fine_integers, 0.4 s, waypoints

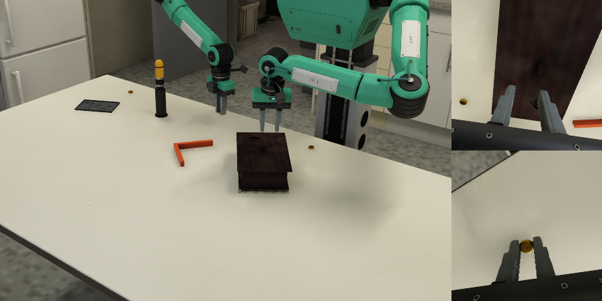R 269 -299 52, 0 0 -100, 30 95 0, 19. L 457 29 146, -7 -6 -100, 60 -80 1, 33. Base. Camera 1792 862 860, -71 -53 -45, -60 80 1
26866,-29911,5242,-4814,-30999,-13,1893,45739,2876,14594,29400,9835,-1285,3251,0,0,0

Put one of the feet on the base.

33884,-20883,9571,-2235,-31333,64,0,34401,4838,13977,27434,9677,-6400,3251,2,-1,-3
